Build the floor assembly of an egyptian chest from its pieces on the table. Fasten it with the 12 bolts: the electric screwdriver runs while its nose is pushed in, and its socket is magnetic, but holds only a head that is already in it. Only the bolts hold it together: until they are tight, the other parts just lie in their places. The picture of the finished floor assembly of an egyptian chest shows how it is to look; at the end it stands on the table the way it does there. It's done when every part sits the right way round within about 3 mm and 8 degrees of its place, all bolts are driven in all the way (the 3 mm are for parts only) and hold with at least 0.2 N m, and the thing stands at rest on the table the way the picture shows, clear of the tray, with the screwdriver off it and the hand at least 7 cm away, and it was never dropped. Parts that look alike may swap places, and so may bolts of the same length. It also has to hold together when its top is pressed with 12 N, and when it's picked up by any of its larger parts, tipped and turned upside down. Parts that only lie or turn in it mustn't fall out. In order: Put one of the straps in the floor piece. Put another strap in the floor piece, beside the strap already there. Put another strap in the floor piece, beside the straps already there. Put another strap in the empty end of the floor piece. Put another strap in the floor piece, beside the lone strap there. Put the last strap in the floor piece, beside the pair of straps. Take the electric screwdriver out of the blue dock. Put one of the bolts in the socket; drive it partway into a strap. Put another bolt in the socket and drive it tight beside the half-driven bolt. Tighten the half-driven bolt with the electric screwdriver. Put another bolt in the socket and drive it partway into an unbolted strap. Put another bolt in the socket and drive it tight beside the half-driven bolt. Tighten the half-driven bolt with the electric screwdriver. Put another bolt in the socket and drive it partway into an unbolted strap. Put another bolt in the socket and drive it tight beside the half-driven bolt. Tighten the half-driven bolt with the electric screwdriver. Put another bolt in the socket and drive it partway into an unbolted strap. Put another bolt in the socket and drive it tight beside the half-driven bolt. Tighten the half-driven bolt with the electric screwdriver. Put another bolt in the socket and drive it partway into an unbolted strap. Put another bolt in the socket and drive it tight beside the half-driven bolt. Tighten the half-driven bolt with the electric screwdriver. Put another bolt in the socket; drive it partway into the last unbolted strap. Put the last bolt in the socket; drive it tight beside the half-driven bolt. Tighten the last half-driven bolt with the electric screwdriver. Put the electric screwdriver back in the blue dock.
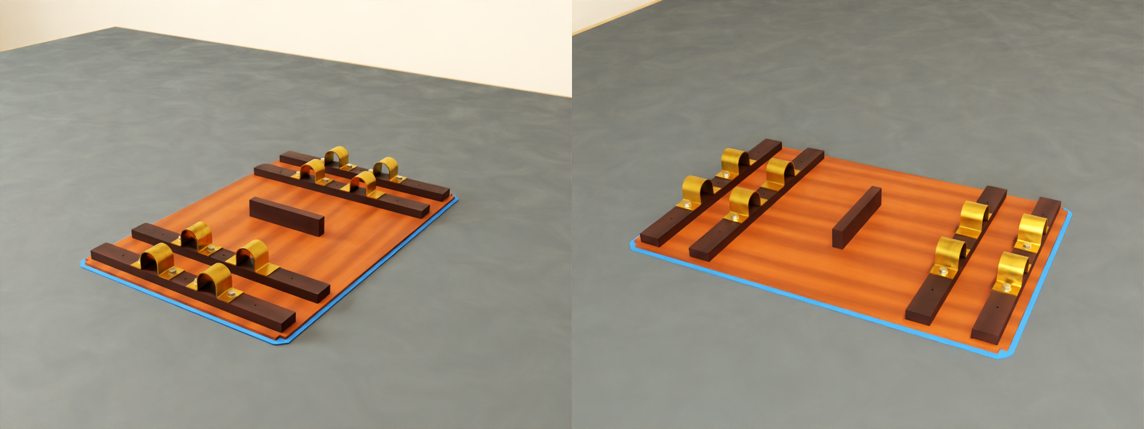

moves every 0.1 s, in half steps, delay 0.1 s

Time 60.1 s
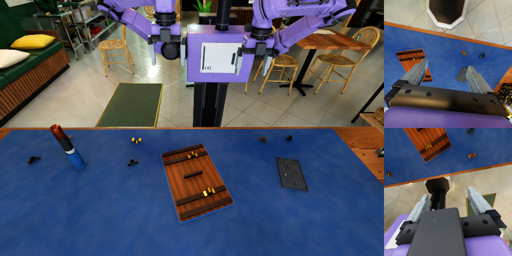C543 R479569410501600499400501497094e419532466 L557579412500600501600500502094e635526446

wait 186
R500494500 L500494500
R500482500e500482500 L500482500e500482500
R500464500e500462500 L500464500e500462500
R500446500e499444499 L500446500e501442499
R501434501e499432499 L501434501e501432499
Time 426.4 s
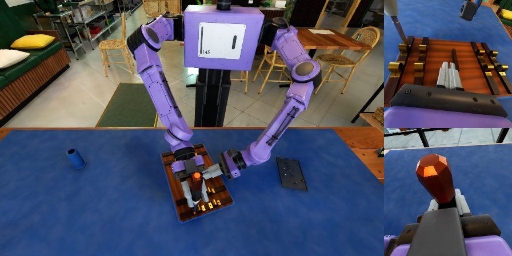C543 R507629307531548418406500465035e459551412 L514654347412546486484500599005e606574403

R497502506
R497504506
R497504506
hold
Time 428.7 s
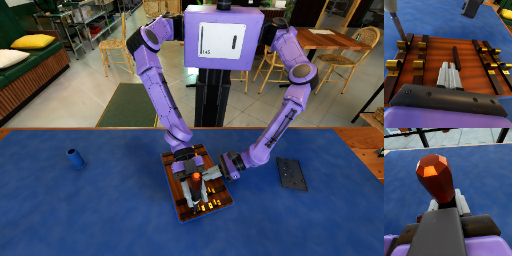C543 R507630307531548418406500465035e458553412 L514657347412546486484500599005e604576403

hold
hold
hold
hold
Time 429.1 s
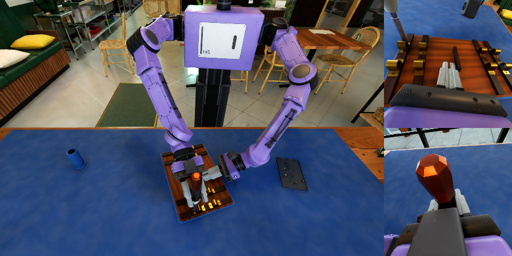C543 R507630307531548418406500465035e458553412 L514657347412546485484500599005e604576403

hold
hold
hold
hold
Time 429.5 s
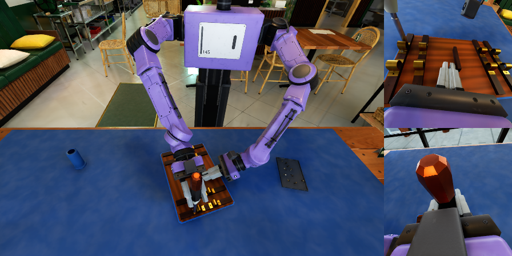C543 R507630307531548418406500465035e458553412 L514657347412546485484500599005e604576403

R500508500
hold
hold
hold
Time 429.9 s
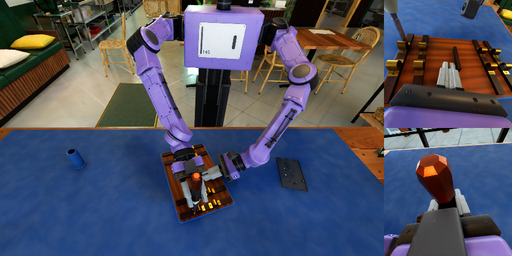C543 R507630307531548418406500465035e459553412 L514657347412546485484500599005e604576403

hold
hold
R499508501
hold
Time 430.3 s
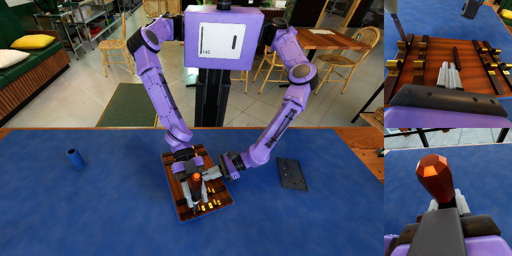C543 R507630307531548418406500465035e459553412 L514657347412546485484500599005e604576403

hold
R499508501
R500508500
hold
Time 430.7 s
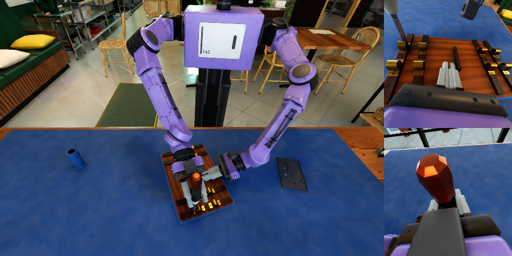C543 R507630307531548418406500465035e458553412 L514657347412546485484500599005e604576403

hold
hold
hold
hold
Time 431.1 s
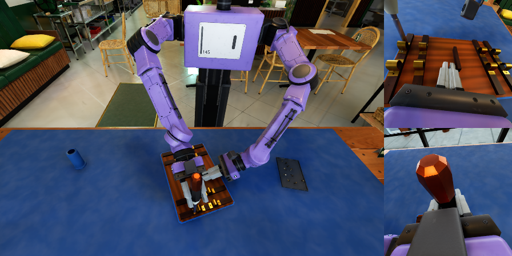C543 R507630307531548418406500465035e459553412 L514657347412545485484501599005e604576403

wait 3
L500506500
hold
L500508500
hold
L501510499
R499500499500500500500 L500502500
L500502500
hold
hold
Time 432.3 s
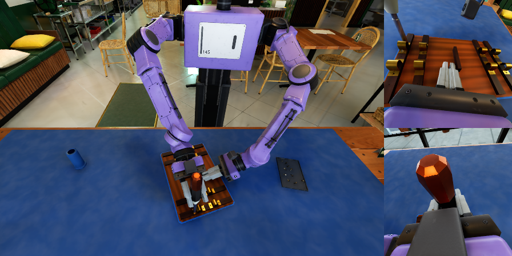C543 R507630307531548418406500465035e458553412 L514657347412545485484500599005e604576403

hold
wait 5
R500500497
R500494497
R500486497
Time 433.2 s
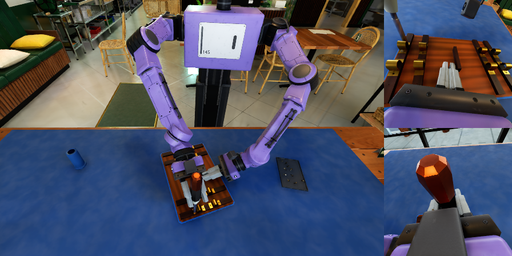C543 R507630307531548418406500465035e459552412 L514657347412546486484500599005e604576403

R500478497
R500466500
R501462501
R508470503
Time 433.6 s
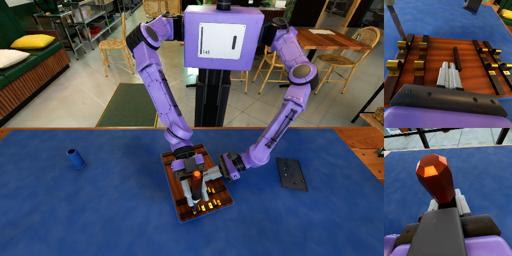C543 R507626307531548418406500465035e459548412 L514657346412546486484500599005e604576403

R520480506
R531490509
R537500512501500501500
R534504512
